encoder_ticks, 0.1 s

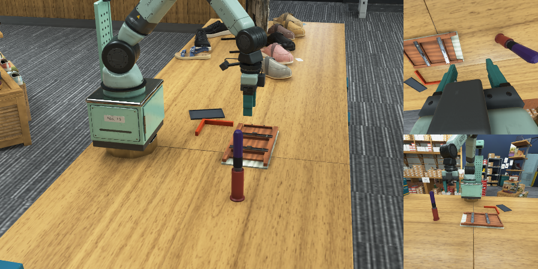R joints -9 34 -28 103 21 49 -30, 467 -126 253, 0 1 -100, 1 -100 -1, 70. Camera 688 -1697 901, -21 88 -43, 97 23 -1
1946,2430,1729,3223,2282,2601,1710,70

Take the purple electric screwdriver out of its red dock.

1979,2436,1679,3204,2305,2628,1808,70
